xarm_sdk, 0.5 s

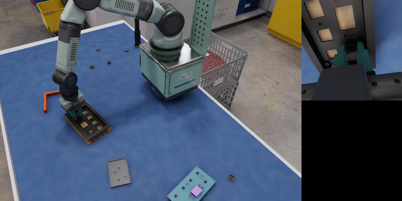R 487 -33 787, -1 -1 -100, 98 20 -1, 22. Camera 574 795 1602, -37 -62 -69, -86 51 0
arm.set_servo_cartesian([487.0, -32.6, 786.8, -179.6, 0.3, 101.8])
arm.set_gripper_position(197)

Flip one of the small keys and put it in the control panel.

arm.set_servo_cartesian([481.5, -43.0, 814.1, -179.9, 0.0, 100.1])
arm.set_gripper_position(196)
